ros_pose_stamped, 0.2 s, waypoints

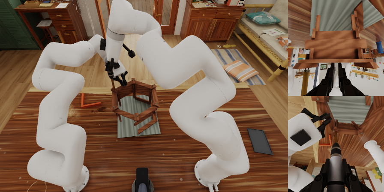R 480 147 374, -6 35 -93, -98 -17 0, 30. L 533 102 200, -69 -47 -54, 56 -83 1, 10. Camera -84 -3 804, 64 -2 -77, -4 -100 0
right_pose: {position: {x: 0.4795, y: 0.1471, z: 0.3736}, orientation: {x: -0.754, y: 0.632, z: 0.137, w: 0.118}}
right_gripper: {position: 0.0297}
left_pose: {position: {x: 0.5332, y: 0.1023, z: 0.2004}, orientation: {x: 0.842, y: 0.253, z: -0.455, w: 0.143}}
left_gripper: {position: 0.0103}

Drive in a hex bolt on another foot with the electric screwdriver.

right_pose: {position: {x: 0.4803, y: 0.1476, z: 0.3661}, orientation: {x: -0.754, y: 0.632, z: 0.135, w: 0.120}}
right_gripper: {position: 0.0003}
left_pose: {position: {x: 0.5321, y: 0.1037, z: 0.1936}, orientation: {x: 0.841, y: 0.256, z: -0.455, w: 0.139}}
left_gripper: {position: 0.0104}
